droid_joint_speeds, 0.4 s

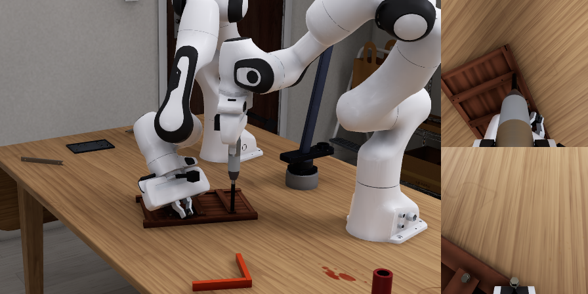R joints 49 34 -6 121 93 34 41, 455 59 34, -9 63 -77, 99 14 0, 2. L joints -80 34 119 157 -40 49 27, 333 104 209, 0 0 -100, 71 71 0, 32. Camera 1359 1529 774, -54 -78 -31, -83 56 2

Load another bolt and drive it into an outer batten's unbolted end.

[0.00, 0.00, 0.00, 0.00, 0.00, 0.00, 0.00, 1.00, 0.00, 0.00, 0.00, 0.00, 0.00, 0.00, 0.00, 1.00]
